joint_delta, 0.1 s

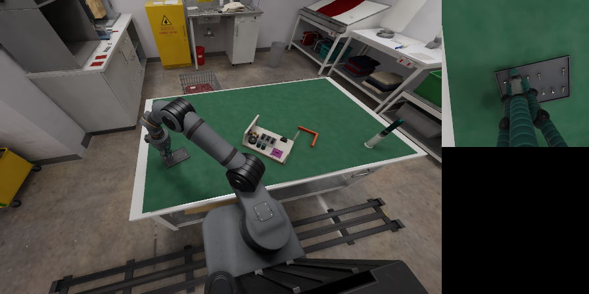R joints -8 -36 57 74 -17 50 -16, 573 357 32, 11 4 -99, 77 -64 6, 14. Torso joints 707. Base. Camera 12 153 772, 58 -13 -80, -22 -98 0

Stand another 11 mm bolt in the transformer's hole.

R501499507499503493497501 B500500500
